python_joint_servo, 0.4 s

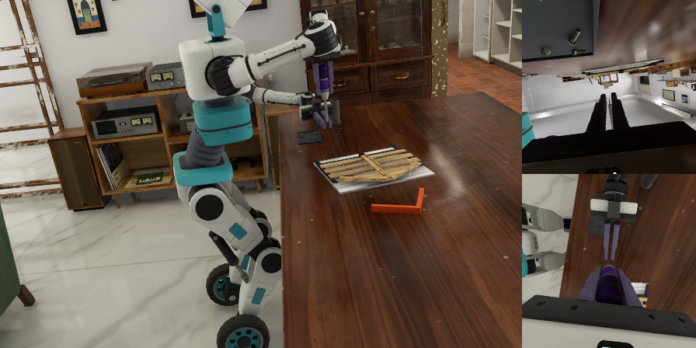R joints 105 17 -88 93 -75 96 -7, 429 -31 224, 0 -1 -100, 99 -10 0, 35. L joints 35 38 -55 90 -46 51 -91, 430 -18 90, -4 -99 -13, 100 -4 0, 12. Torso joints 306. Base. Camera -128 -1794 663, 14 92 -37, 97 -20 -13
right.servo_j([1.838, 0.304, -1.543, 1.625, -1.309, 1.667, -0.128])
right.gripper.move(0.035)
left.servo_j([0.603, 0.661, -0.966, 1.565, -0.804, 0.896, -1.589])
left.gripper.move(0.012)
torso.move(0.306)
base.move(0.000, 0.000, 0.000)

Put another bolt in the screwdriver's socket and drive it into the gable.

right.servo_j([1.851, 0.382, -1.525, 1.653, -1.295, 1.697, -0.174])
right.gripper.move(0.000)
left.servo_j([0.813, 0.801, -1.138, 1.740, -1.055, 0.793, -1.215])
